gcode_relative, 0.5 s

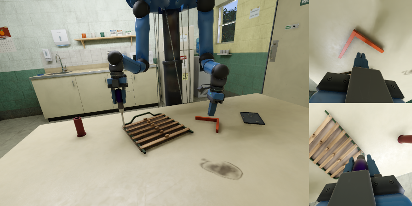R 491 -346 175, 19 -1 -98, 0 -100 1, 39. L 490 140 70, 1 -15 -99, 100 1 1, 2. Base. Camera 1224 -130 412, -94 -4 -33, -2 100 -8

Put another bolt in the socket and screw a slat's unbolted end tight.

T1 G91 G1 X-0.7 Y4.9 Z-0.9 A-1.9 B-0.2 C0.0 S29.3
T2 G91 G1 X0.0 Y0.0 Z0.0 A0.0 B0.0 C0.0 S0.0
